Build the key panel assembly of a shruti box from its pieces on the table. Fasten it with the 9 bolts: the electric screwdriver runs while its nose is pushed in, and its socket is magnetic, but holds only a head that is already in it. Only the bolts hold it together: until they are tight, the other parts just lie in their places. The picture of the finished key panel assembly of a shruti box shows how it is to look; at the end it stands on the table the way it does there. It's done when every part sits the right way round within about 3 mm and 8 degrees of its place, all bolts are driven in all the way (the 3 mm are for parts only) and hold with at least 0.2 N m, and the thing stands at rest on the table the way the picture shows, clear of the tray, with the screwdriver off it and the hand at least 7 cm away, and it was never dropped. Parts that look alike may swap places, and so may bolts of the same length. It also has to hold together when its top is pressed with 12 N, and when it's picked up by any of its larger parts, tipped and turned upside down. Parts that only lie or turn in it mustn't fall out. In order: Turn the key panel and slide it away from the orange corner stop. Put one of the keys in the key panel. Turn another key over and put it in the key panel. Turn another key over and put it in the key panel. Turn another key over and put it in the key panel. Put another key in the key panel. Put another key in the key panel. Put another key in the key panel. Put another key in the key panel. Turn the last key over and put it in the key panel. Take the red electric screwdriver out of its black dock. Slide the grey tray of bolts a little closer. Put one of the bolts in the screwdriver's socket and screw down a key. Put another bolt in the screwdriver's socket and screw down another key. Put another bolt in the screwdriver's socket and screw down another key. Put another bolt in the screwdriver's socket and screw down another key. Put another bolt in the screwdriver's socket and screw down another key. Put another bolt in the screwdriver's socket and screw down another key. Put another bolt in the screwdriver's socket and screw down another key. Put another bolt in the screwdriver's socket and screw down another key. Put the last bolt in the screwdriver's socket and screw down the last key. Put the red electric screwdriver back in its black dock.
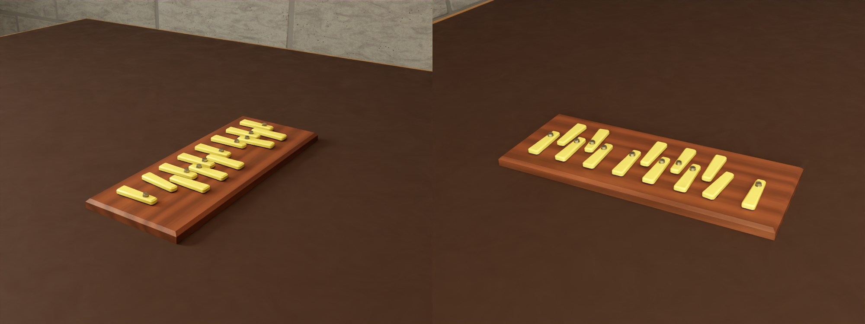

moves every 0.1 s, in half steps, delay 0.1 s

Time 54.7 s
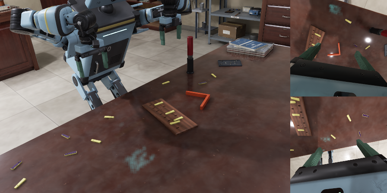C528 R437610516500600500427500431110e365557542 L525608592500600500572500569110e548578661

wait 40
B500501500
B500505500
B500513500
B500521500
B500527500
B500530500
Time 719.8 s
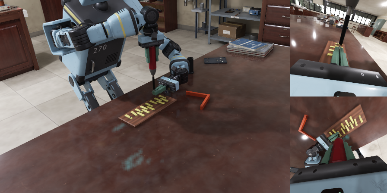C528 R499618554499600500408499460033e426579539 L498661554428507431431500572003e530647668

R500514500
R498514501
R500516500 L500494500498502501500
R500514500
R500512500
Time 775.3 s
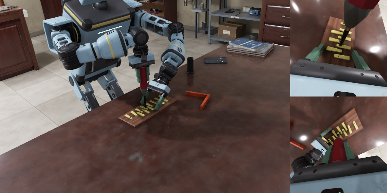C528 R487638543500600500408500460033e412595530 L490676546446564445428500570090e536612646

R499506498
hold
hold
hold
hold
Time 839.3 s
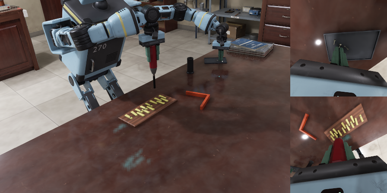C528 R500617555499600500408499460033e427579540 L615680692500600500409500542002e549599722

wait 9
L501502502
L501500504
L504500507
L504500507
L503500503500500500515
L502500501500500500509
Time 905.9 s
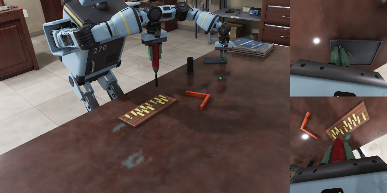C528 R503617558499600500408499460033e430579542 L618680687500600500406500534008e551597715

hold
hold
hold
hold
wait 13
L498500501500500500508
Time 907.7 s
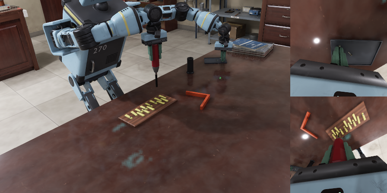C528 R503617558499600500408499460033e430579542 L618680687500600500406500534002e551597715

L498494501
L500486500
L500472500
L497464497498500501500
L486460487496504501500e493474521
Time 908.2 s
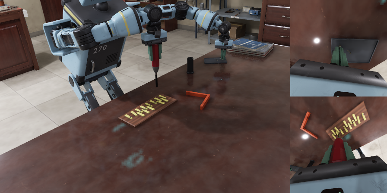C528 R503617558499600500408499460033e430579542 L617675687500600500406500534002e551596716

L473462477494508502500
L457474456491514505500
L445488438488518508500
L437496424486522508500
R500498500 L432500419484524509500
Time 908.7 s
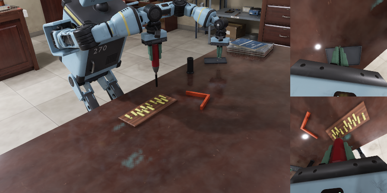C528 R503617558499600500408499460033e430579542 L607669675496600492411500545002e549591722

L427500419484524511500
L428500421484524511500e503496489
L427498419484524511500
L427498417485524513500
L426500423487524514500
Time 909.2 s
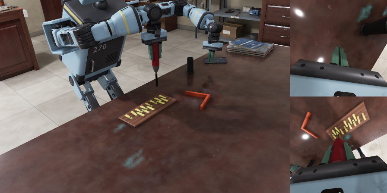C528 R503617558499600500408499460033e430578542 L587668653483597480423500564002e549591721

L429494424485524514500
L426496423485524514500e511498464
Re500500500 L426496421487524514500
L426496423489524513500e509506452
L426498423490522515500
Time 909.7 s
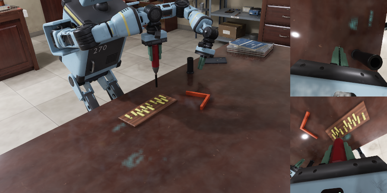C528 R503617558499600500408499460033e430579542 L567667631466590474440500580002e552591711

L423506424490524517500
L425498419490524515500
L425496419490524517500e502512427
L428496422492524517500
L427498425493522519500
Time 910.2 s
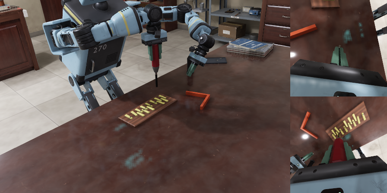C528 R503617558499600500408499460033e430578542 L547667610447581477460500592002e554595694

L426498427491516521500
L425496424489506528500
L427492419487494535500e485542448
L426492415481478545500
L426488415477466550500
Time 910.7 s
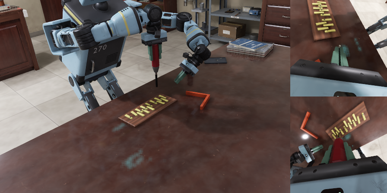C528 R503617558499600500408499460033e430579542 L526666588426562473465500594002e551604675

L431486416471458554500
L435486416468458550500e474586505
L443488424472464541500
L450488433476470532500
L459492451485480519500
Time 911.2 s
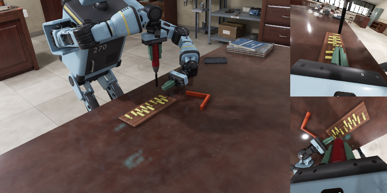C528 R503617558499600500408499460033e430578542 L509662566424516437436500577002e545625673

L468494467492490508500
L479496479
L487500489
L495498495
hold
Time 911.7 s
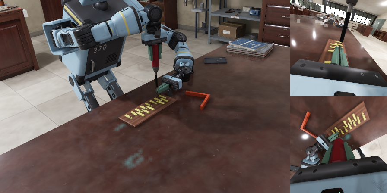C528 R503617558499600500408499460033e430578542 L502661559428508431431500572002e540633670

hold
L500498500
L500500500
L500500500
hold
hold
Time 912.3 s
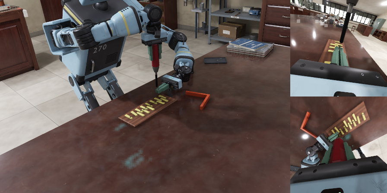C528 R503617558499600500408499460033e430578542 L502661559428508431431500572002e540633670

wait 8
R500500500
R500506500
R500512500
R500514500
R499512498
R499512498
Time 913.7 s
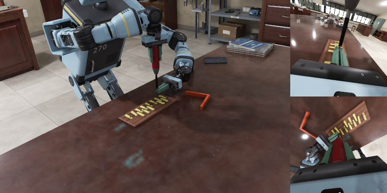C528 R503620558499600500408499460033e430580542 L502661559428508431431500572003e540633670

R499516498 L498494501498500501500
R500518500 L498494501498500501508
R500512500
hold
R499502498
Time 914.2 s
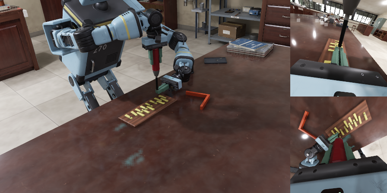C528 R503622558499600501408499460033e429581541 L502662559428509431431500572003e540633670

R500498500
R500496500
R500496500
hold
hold
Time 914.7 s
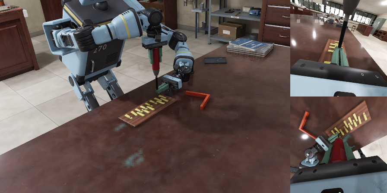C528 R503621558499600500408499460033e430581542 L502661559428508431431500572003e540633670

hold
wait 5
L500500500498500501514
hold
L502500501501500502517
hold
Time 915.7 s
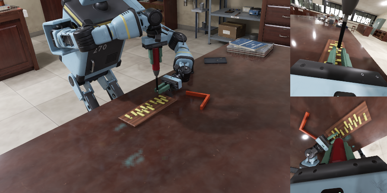C528 R503622558499600500408499460033e429581541 L502661559428508431431500572021e540633670

R500498500 L505504505500500500514
R498502499 L507508509501500498500
R497508497 L510512512505498495520
R495516497 L507516510513498486500
R495520497 L505522509524498475526e528440496
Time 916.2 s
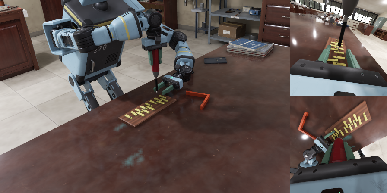C528 R503623557499600500408499460033e429582541 L504663561429512431430500572055e541633672

R497522497 L502528506536498465500
R497524497 L502534506542496459519
R498524499 L503534503539496460500
R498520501 L503530503532496466500
R498514501 L503526503523496477503
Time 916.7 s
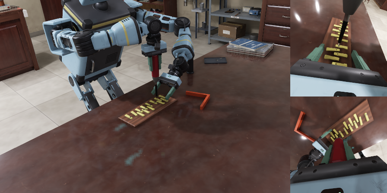C528 R502630557499600500408499460033e428585539 L504671562442555440428500570087e547610665

R498508501 L501520502513498488500
L501518502
L500512500
L498508501
L498508501
